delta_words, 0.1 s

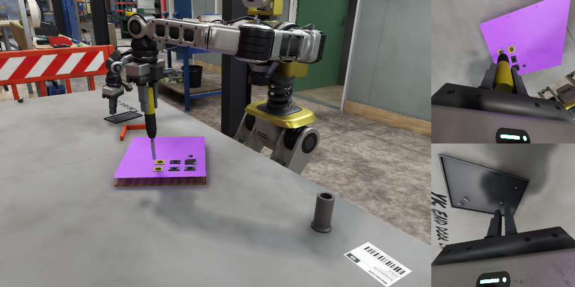R -466 448 1432, -16 99 4, -22 0 -98, 8. L -184 259 882, 0 100 0, 45 0 89, 30. Base. Camera 485, 0 39 92, 100 0 0

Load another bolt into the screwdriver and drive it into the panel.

R right 0 tipaway 0 open 1 L up 2 close 10 B500500500
